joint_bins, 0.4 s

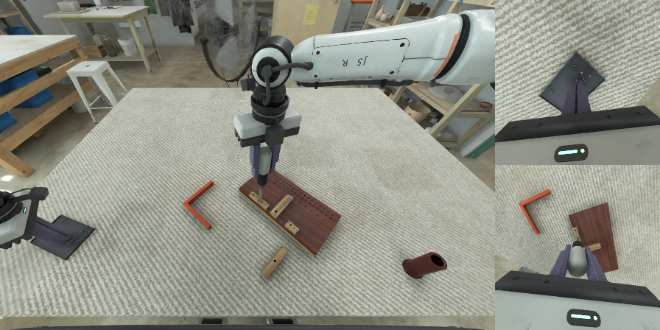R joints 109 17 -105 92 -72 80 51, 450 -41 198, 0 0 -100, 34 -94 0, 34. L joints 24 90 -50 93 -91 64 -55, 338 557 15, 0 0 -100, -85 -53 0, 2. Torso joints 346. Base. Head 0 48. Camera 149 -1 554, 67 0 -74, 0 -100 0

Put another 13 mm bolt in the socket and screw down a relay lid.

127 128 127 129 127 126 128 1 128 128 128 128 128 128 128 0 128 128 128 128 128 128
